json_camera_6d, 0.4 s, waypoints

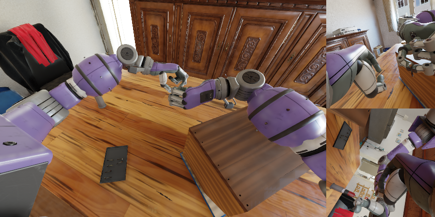R 26 -50 435, -75 -28 60, -64 55 -54, 0, tips 18 39 106, 19 52 108, 6 43 70, -10 41 62. L 64 -74 502, 50 76 42, -85 52 8, 2, tips 18 -34 106, 18 -59 108, 6 -43 74, -10 -40 66. Base. Head 28 46. Camera 555, 0 -70 -72
{"right": {"position": [0.026, -0.050, 0.435], "rotation": [0.177, 0.787, 0.591, -0.637, 0.549, -0.540], "gripper": 0.000, "thumb": [0.018, 0.039, 0.106], "index": [0.019, 0.052, 0.108], "middle": [0.006, 0.043, 0.070], "ring": [-0.010, 0.041, 0.062]}, "left": {"position": [0.064, -0.074, 0.502], "rotation": [0.153, 0.402, -0.903, -0.853, 0.515, 0.085], "gripper": 0.002, "thumb": [0.018, -0.034, 0.106], "index": [0.018, -0.059, 0.108], "middle": [0.006, -0.043, 0.074], "ring": [-0.010, -0.040, 0.066]}, "base": [0.000, 0.000, 0.000], "head": [0.481, 0.798]}

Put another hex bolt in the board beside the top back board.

{"right": {"position": [0.026, -0.050, 0.433], "rotation": [0.177, 0.786, 0.592, -0.637, 0.550, -0.540], "gripper": 0.000, "thumb": [0.019, 0.040, 0.105], "index": [0.019, 0.050, 0.107], "middle": [0.006, 0.044, 0.071], "ring": [-0.010, 0.041, 0.062]}, "left": {"position": [0.064, -0.074, 0.501], "rotation": [0.155, 0.404, -0.902, -0.852, 0.517, 0.085], "gripper": 0.002, "thumb": [0.018, -0.034, 0.106], "index": [0.018, -0.059, 0.108], "middle": [0.006, -0.043, 0.074], "ring": [-0.010, -0.040, 0.066]}, "base": [0.015, -0.067, -0.168], "head": [0.481, 0.797]}
